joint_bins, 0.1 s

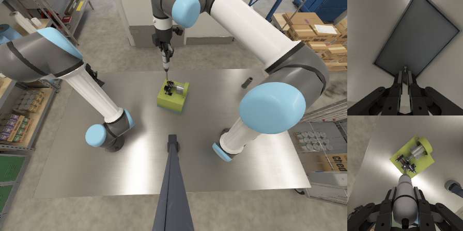R joints 37 10 73 83 90 -83, 431 23 394, 0 0 -100, -87 -50 0, 34. L joints -38 26 106 131 88 -34, 599 659 38, 0 -4 -100, -7 100 -4, 9. Camera -102 -2 840, 39 -1 -92, -3 -100 0

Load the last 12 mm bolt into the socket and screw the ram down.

128 128 128 128 128 128 72 128 128 128 129 128 128 28
